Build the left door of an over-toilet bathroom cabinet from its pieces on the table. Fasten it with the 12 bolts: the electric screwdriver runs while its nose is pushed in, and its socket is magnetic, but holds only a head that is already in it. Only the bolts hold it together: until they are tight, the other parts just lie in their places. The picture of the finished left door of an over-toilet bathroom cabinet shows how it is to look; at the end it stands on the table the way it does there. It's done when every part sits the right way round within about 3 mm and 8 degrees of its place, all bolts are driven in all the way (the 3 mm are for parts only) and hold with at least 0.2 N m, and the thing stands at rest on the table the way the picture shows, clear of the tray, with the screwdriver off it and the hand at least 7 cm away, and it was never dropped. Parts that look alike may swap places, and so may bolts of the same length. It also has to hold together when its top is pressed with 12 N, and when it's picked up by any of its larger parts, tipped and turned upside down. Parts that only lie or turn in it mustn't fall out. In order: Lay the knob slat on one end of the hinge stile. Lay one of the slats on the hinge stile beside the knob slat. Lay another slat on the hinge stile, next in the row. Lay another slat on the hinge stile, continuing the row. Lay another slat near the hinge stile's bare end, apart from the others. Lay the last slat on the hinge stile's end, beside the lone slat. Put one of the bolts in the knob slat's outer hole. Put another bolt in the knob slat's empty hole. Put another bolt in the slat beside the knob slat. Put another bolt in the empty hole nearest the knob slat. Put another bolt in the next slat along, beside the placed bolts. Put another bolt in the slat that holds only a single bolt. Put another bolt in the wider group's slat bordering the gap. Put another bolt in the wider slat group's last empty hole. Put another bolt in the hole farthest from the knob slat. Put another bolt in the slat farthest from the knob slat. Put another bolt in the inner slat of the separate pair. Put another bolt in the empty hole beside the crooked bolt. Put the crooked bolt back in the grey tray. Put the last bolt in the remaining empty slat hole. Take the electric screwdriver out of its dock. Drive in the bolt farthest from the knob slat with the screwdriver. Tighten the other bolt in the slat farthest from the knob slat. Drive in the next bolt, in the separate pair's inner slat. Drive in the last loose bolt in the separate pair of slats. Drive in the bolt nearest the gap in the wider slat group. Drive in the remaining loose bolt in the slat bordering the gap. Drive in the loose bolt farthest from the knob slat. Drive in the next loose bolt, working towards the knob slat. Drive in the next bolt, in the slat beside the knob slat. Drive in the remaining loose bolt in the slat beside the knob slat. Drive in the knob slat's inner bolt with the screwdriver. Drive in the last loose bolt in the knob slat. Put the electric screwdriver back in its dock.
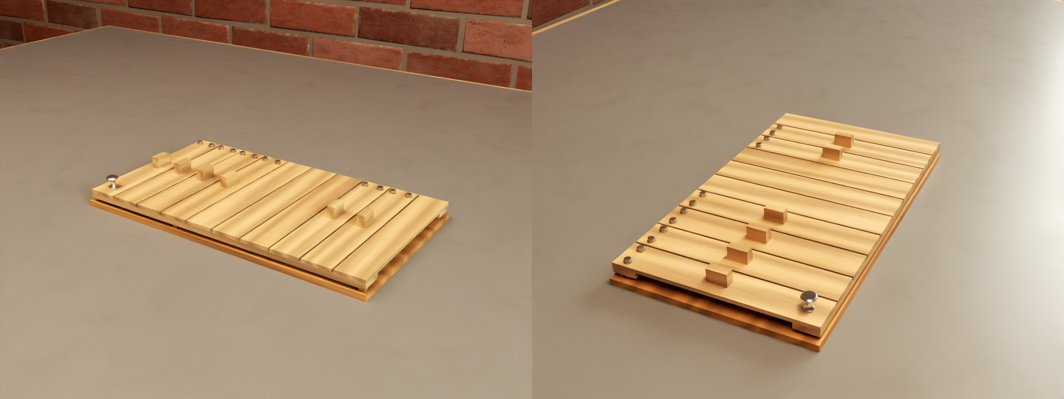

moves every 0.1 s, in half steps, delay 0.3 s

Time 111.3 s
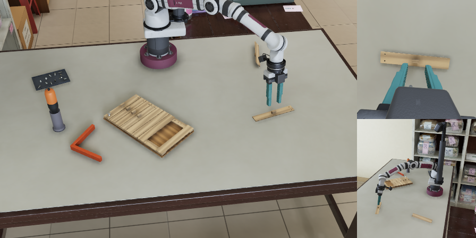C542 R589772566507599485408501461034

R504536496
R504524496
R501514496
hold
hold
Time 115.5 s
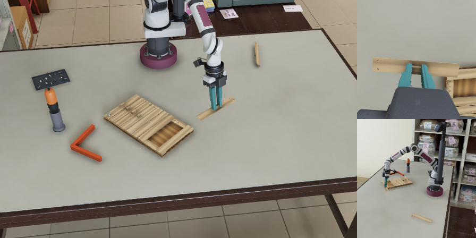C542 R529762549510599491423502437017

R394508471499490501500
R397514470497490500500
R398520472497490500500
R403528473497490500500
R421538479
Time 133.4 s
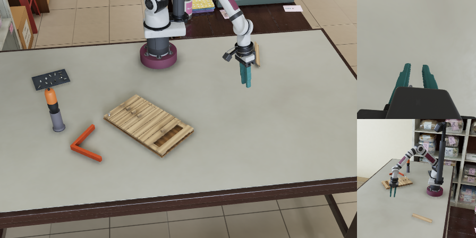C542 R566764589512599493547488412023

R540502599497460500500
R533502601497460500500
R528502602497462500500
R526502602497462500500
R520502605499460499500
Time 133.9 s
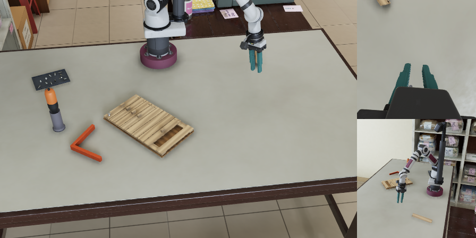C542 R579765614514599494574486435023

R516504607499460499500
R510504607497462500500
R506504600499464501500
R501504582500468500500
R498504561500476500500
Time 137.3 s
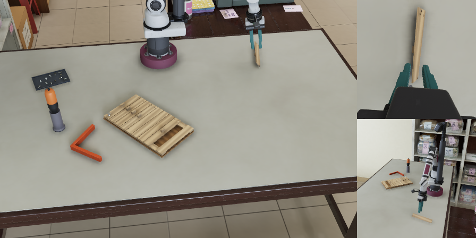C542 R586770661517599497598483490023

R500512500
R500508500
R501508499
R503512500
R503514500
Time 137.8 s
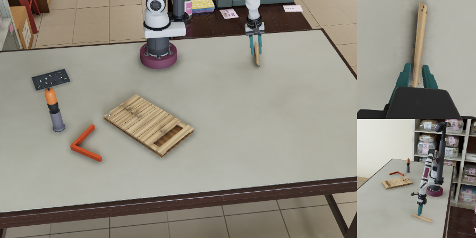C542 R586777661517599497598483490023

R501512501
R501508501
hold
hold
R499500499500500500477
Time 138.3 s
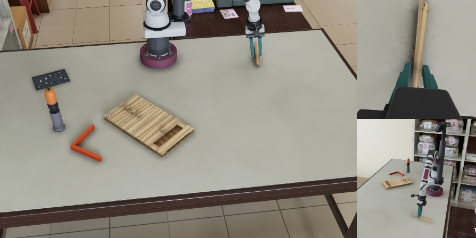C542 R587780661517599497598483490023

hold
hold
hold
hold
R496506502500500503500
hold
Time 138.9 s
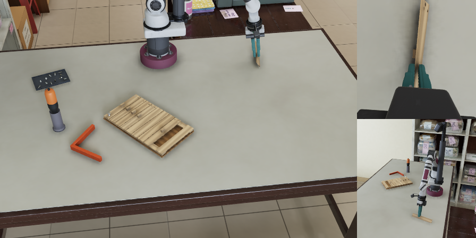C542 R587779661518598497598482490004

hold
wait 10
R497502500
R497494500
R496476502503502503500
R499462501507506504500
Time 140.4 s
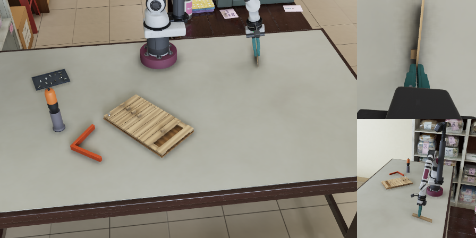C542 R587779661518598497598482491003

R496470502523522513500
R495484506536536523500
R495494509544542529500
R495498509544542532500
R495500506541542535500
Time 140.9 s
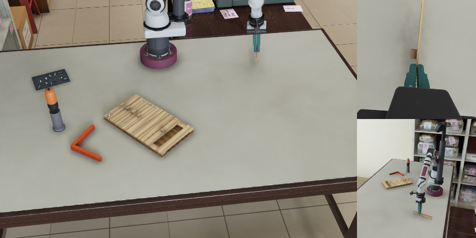C542 R586773661510599507597491478003

R495502506538542538500
R493504507537540542500
R493506507534538545500
R493506507532536548500
R493508507529534548500
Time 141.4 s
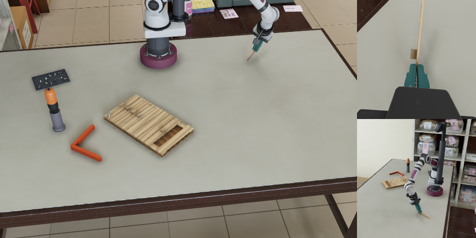C542 R584773663489590543577535447003

R493512507526528548500
R493516505522522544500
R494524503516516533500
R497530503509510519500
R499526501
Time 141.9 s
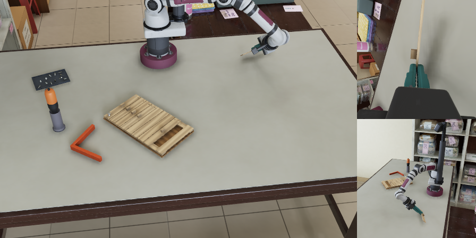C542 R582775665471565570535575444003

R500516500501502501500
hold
R500502500
hold
hold
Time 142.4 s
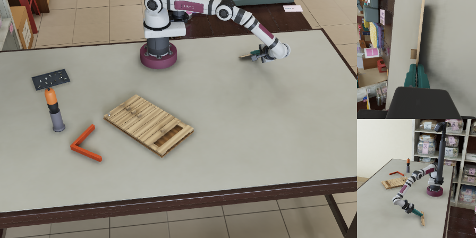C542 R582781666468557576521582447003

hold
hold
hold
hold
R500500500500500500514
R500500500500500500507
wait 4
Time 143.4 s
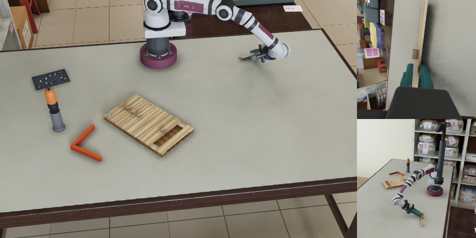C542 R582780666468556576521583448015

hold
R503498497
R504494493
R504492490
R505490488
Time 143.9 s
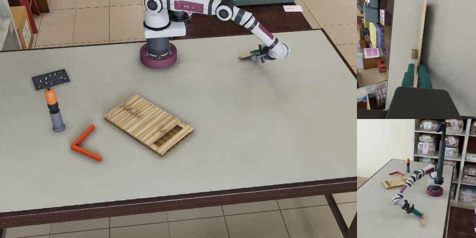C542 R582781666468557576521582447009

R504490487
R505490488
R504494490
R503496494
hold
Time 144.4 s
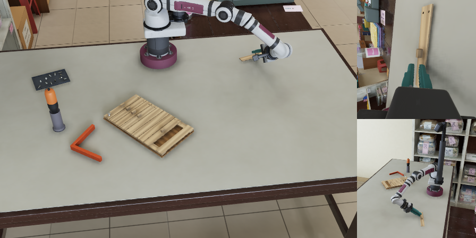C542 R583778662468557576521582447009

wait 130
R500498500
R500492500
R501486501494504503500
R502480504482512511500
R503478506468522520500
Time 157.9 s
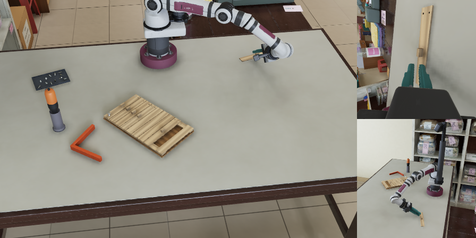C542 R583777661468557576521582447009

R505484507456532525500
R507490507449540526500
R507492510449546526500
R506494508450550522500
R506496508451554518500
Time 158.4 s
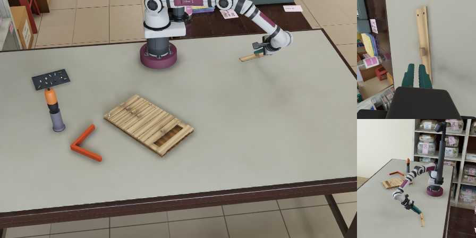C542 R584773662471569567502570429009

R507496507451556515525
R509496508454556512500
R507498510456556506500
R506498508460558502500
R506498508463556499500
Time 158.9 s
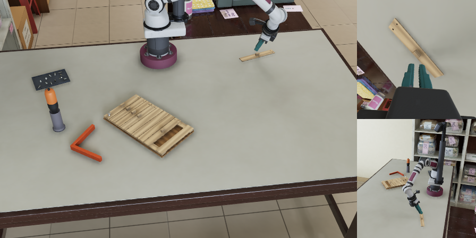C542 R586772664482590541453529416009

R506500508466554496500
R505500507471550493500
R504500504479536494500
R501500501487522496500
R501500501494510497500
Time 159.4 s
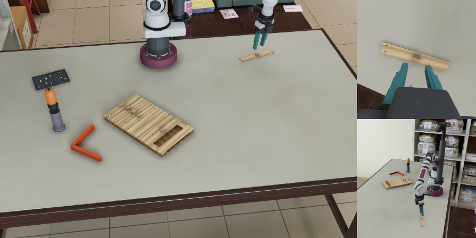C542 R587771667495599512416502446034

hold
hold
hold
hold
hold
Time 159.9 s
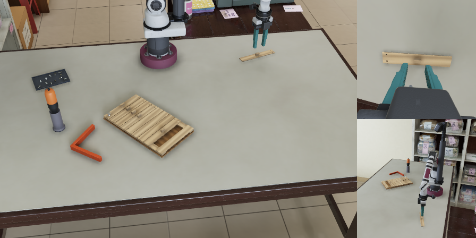C542 R588771667500600501407500462034

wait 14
R499506499
R497512500
R499524501
R500534500500498500500
R499540499500496500500
R499538499
R500528500500498500500
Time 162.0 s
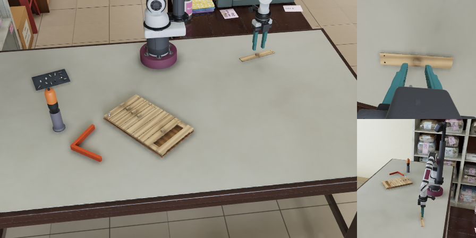C542 R588775667500600501408500462034

R500516500
R500508500
hold
hold
R500500500500500500466
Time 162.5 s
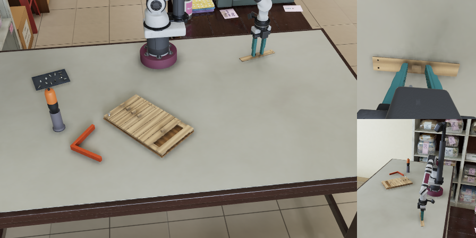C542 R587783667499600501408500460034

hold
hold
hold
hold
hold
hold
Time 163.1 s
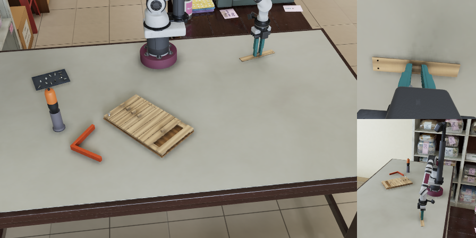C542 R588783667499600501408500460017

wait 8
R500498500
R500492500
R500480497
R500464489
R503454467500498500500
R506454435500494500500
R506462411500492500500
R501472401499494501500
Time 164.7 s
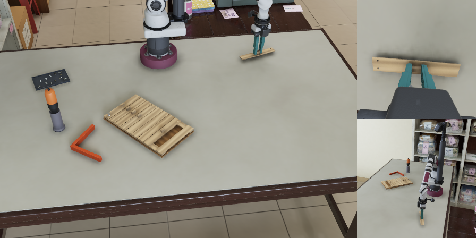C542 R587778666500600501408500460017

R497478397497494500500
R493482396497492500500
R487484393497492500500
R483486395497492500500
R477488395499492501500
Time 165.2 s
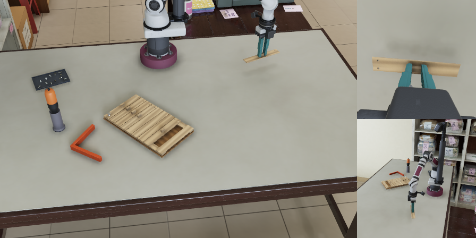C542 R588769644500600502411501455017

R473492396499492501500
R467494397497494500500
R463492398497494500500
R458490401499492501500
R453492403499492501500
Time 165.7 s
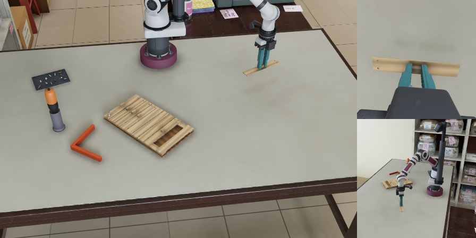C542 R583765616500600502414501448017

R451494406497492500500
R445496409497494500500
R440496412499494501500
R435498414499492501500
R433500417499492501500
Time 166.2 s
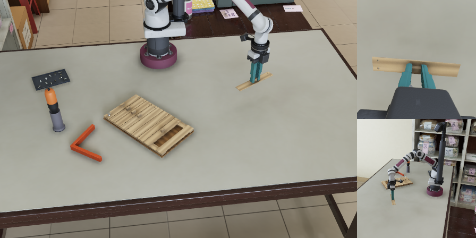C542 R571763590500600502418501443017

R427500420499494501500
R425502423497494500500
R422502425497492500500
R418502430499492501500
R415504436499494501500
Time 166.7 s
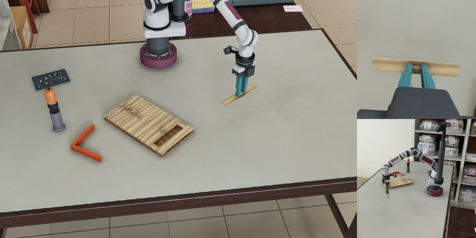C542 R554762567500600502422501438017

R412504439497494503500
R410506442497492503500
R407506445499492501500
R406506449499494501500
R403510455499494501500
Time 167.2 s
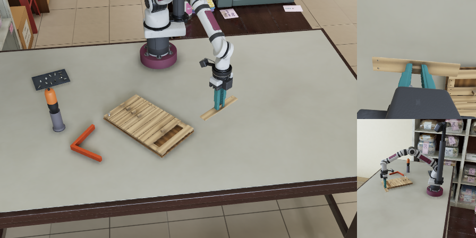C542 R532763549500600502426501433017

R401514460499494501500
R402518465499494501500
R402524470500494503500
R413530477500494503500
R440538483499496501500
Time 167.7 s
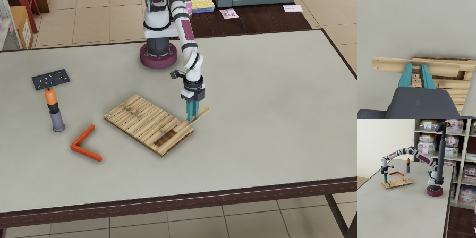C542 R506765536500600502431501428017

R467538491
R487528496
R499514499
R500506500500498500500
hold
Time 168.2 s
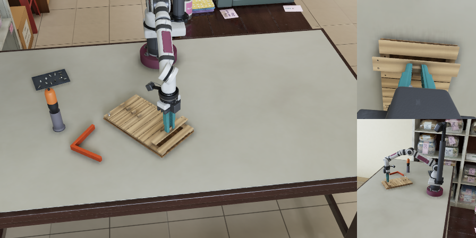C542 R487773531499600502434501425017

hold
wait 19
R500502500
R500506500
R500512500
R501512499499500499500
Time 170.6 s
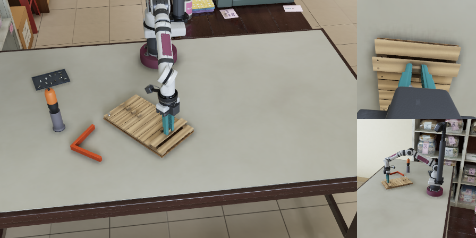C542 R487775531499600502434501425017

R501510499
R500506500
R500506500
R500506500
hold
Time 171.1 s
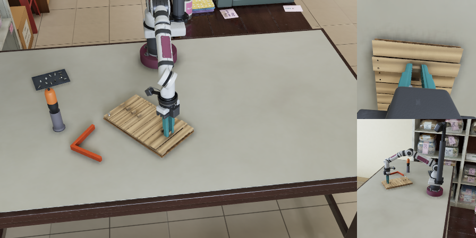C542 R487778531500600501434500425017

R501502501
R501502501
R500502500
R500504500
hold
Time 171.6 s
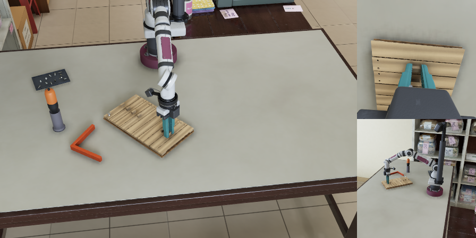C542 R487779531500600501434500425017

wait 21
R500502500
R500500500500500500515
R500500500500500500513
hold
hold
hold
hold
hold
hold
hold
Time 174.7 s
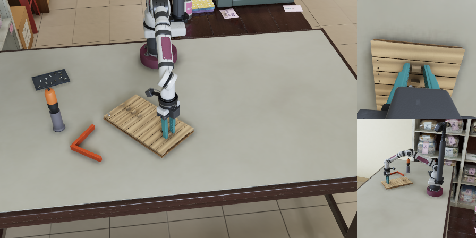C542 R487779531499600501434500425030

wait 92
R500496500
R500490500
R494476500500502500500
R487460502500504500500
R464452510501512501500
R434454518504522501540
R415460528506528500540
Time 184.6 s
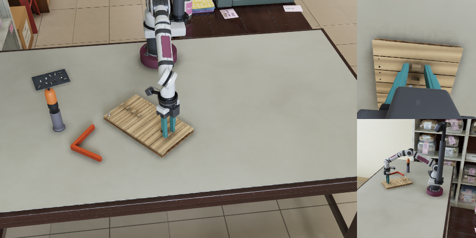C542 R487777531499600501434500425030

R405470532504530501540
R402476535506532503536
R401480537507534501500
R401486542507534501500
R403490547506536503500
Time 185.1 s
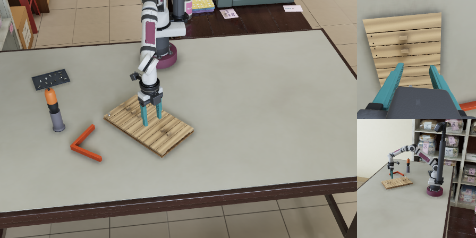C542 R470765536500600503420502439058

R404490548506536503500
R406492549507536501500
R407492551507536501500
R409494555507538501500
R412496558507538501500
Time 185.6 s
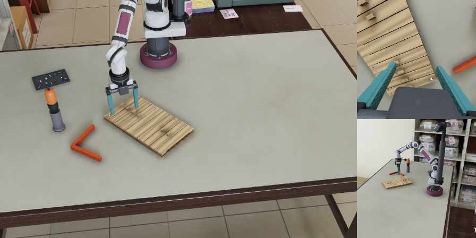C542 R444761548501600507405504468080

R411500559507538501500
R412500560507538501500
R413500562507540501500
R415500563507540501500
R415502566507538501500
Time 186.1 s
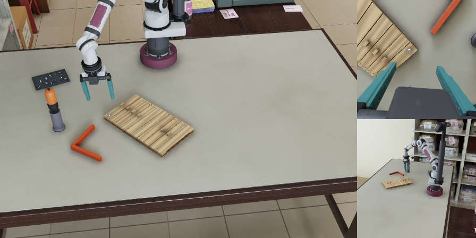C542 R420760562505599511400505502080

R417502567508538500500
R418502569507538498500
R419502570506538500500
R422506570507538501500
R424508571508538500500
